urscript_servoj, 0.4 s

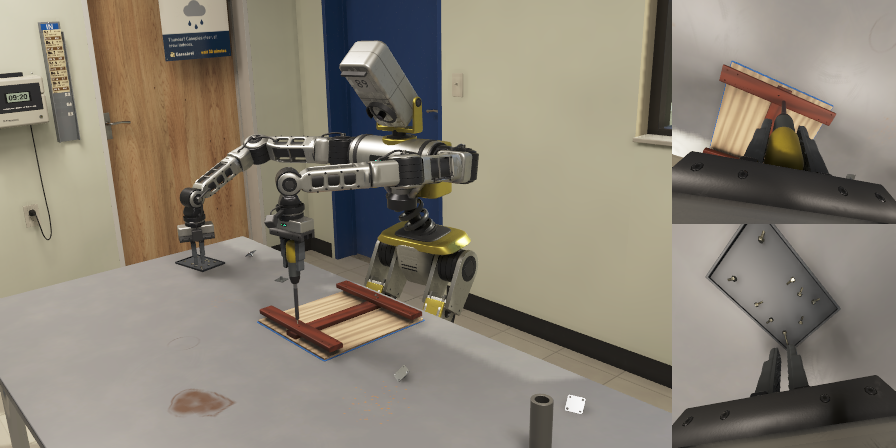R joints 98 70 -123 71 -78 66 119, 434 -523 798, 0 0 -100, -86 51 0, 11. L joints 99 9 -99 49 -78 89 40, 580 75 952, 1 0 -100, 0 -100 0, 34. Torso joints 361. Base. Camera 1685 1253 1529, -70 -65 -29, -67 74 -5
servoj([1.7022, 1.2160, -2.1551, 1.2394, -1.3591, 1.1507, 2.0687]) # right
rq_move(230) # right
servoj([1.7265, 0.1485, -1.7323, 0.8630, -1.3697, 1.5588, 0.7034]) # left
rq_move(175) # left
set_torso([0.361])
set_base([0.000, 0.000, 0.0000])

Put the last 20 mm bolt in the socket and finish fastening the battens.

servoj([1.7010, 1.2142, -2.1550, 1.2371, -1.3579, 1.1507, 2.0681]) # right
servoj([1.7112, 0.1513, -1.7364, 0.8686, -1.3743, 1.5454, 0.7062]) # left
rq_move(198) # left
set_base([0.000, 0.000, -0.0002])
